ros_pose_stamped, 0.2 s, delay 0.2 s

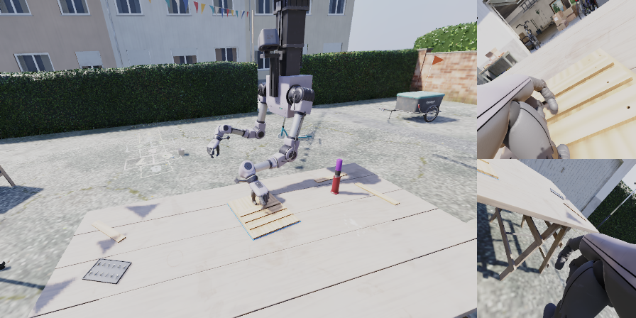R 496 -210 68, 12 13 -98, 79 59 17, 32, tips 15 14 110, 24 78 111, 5 44 74, -11 40 66, -27 37 59. L 447 443 22, -1 17 -98, 20 -96 -17, 32, tips 15 -14 110, 24 -78 111, 5 -44 74, -11 -40 66, -27 -38 59. Base. Camera 887 1286 734, -33 -85 -41, -92 39 -5
right_pose: {position: {x: 0.4961, y: -0.2101, z: 0.0683}, orientation: {x: 0.445, y: 0.891, z: 0.084, w: 0.025}}
right_gripper: {position: 0.0320}
right_thumb: {thumb_x: 0.0150, thumb_y: 0.0139, thumb_z: 0.1096}
right_index: {index_x: 0.0237, index_y: 0.0781, index_z: 0.1110}
right_middle: {middle_x: 0.0050, middle_y: 0.0436, middle_z: 0.0741}
right_ring: {ring_x: -0.0113, ring_y: 0.0398, ring_z: 0.0658}
right_little: {little_x: -0.0270, little_y: 0.0374, little_z: 0.0595}
left_pose: {position: {x: 0.4468, y: 0.4426, z: 0.0216}, orientation: {x: -0.991, y: -0.102, z: -0.005, w: 0.087}}
left_gripper: {position: 0.0319}
left_thumb: {thumb_x: 0.0152, thumb_y: -0.0140, thumb_z: 0.1098}
left_index: {index_x: 0.0237, index_y: -0.0782, index_z: 0.1113}
left_middle: {middle_x: 0.0050, middle_y: -0.0436, middle_z: 0.0740}
left_ring: {ring_x: -0.0113, ring_y: -0.0404, ring_z: 0.0660}
left_little: {little_x: -0.0270, little_y: -0.0376, little_z: 0.0592}
base: {forward: 0.0000, left: 0.0000, turn_left: 0.000}

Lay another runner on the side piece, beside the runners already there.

right_pose: {position: {x: 0.4959, y: -0.2100, z: 0.0682}, orientation: {x: 0.445, y: 0.891, z: 0.084, w: 0.025}}
right_gripper: {position: 0.0322}
right_thumb: {thumb_x: 0.0152, thumb_y: 0.0137, thumb_z: 0.1097}
right_index: {index_x: 0.0234, index_y: 0.0783, index_z: 0.1110}
right_middle: {middle_x: 0.0050, middle_y: 0.0436, middle_z: 0.0740}
right_ring: {ring_x: -0.0115, ring_y: 0.0398, ring_z: 0.0659}
right_little: {little_x: -0.0270, little_y: 0.0374, little_z: 0.0596}
left_pose: {position: {x: 0.4518, y: 0.4427, z: 0.0315}, orientation: {x: -0.991, y: -0.102, z: -0.005, w: 0.087}}
left_gripper: {position: 0.0323}
left_thumb: {thumb_x: 0.0153, thumb_y: -0.0136, thumb_z: 0.1096}
left_index: {index_x: 0.0234, index_y: -0.0784, index_z: 0.1113}
left_middle: {middle_x: 0.0050, middle_y: -0.0436, middle_z: 0.0741}
left_ring: {ring_x: -0.0115, ring_y: -0.0403, ring_z: 0.0655}
left_little: {little_x: -0.0272, little_y: -0.0372, little_z: 0.0590}
base: {forward: -0.0001, left: 0.0002, turn_left: 0.000}
